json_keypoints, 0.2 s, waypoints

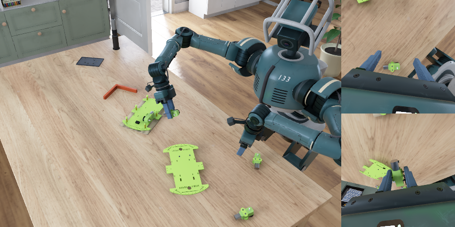R 481 -209 112, -6 46 -89, -82 -53 -22, 32. L 339 101 107, -10 -32 -94, -82 -51 26, 88. Base. Camera 1114 763 1017, -43 -66 -61, -84 54 0
{"right": {"points": [487.8, -263.2, 219.0, 502.3, -194.7, 118.1, 460.0, -222.3, 106.6]}, "left": {"points": [350.6, 139.3, 220.2, 294.3, 73.4, 121.2, 383.0, 128.2, 93.1]}, "base": [0.0, 0.0, 0.000]}

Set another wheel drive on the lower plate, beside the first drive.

{"right": {"points": [505.7, -284.1, 217.4, 506.2, -238.0, 106.2, 486.9, -244.2, 105.4]}, "left": {"points": [329.2, 163.2, 204.9, 273.7, 104.4, 101.1, 353.0, 173.1, 75.9]}, "base": [0.0, 0.1, 0.000]}
